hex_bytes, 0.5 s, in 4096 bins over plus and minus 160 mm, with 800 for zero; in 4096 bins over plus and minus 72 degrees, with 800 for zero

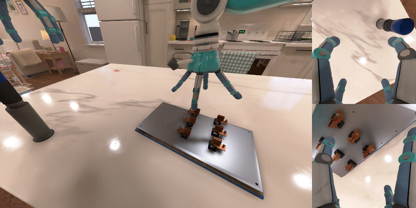R 141 160 288, 13 99 -8, 54 0 84, 126, tips 0 -73 123, 92 0 112, 0 73 123, -93 0 111. L -301 7 304, 0 100 0, -25 0 -97, 113, tips 0 63 123, 63 0 124, 0 -63 124, -63 0 124. Base. Camera 258, 0 56 83, 100 0 0

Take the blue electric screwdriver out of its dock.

7FF7FF80080080080000080080080080080080080080080080080080076CB9774A8008008004298007C480478D80080380085F803870800803800800800
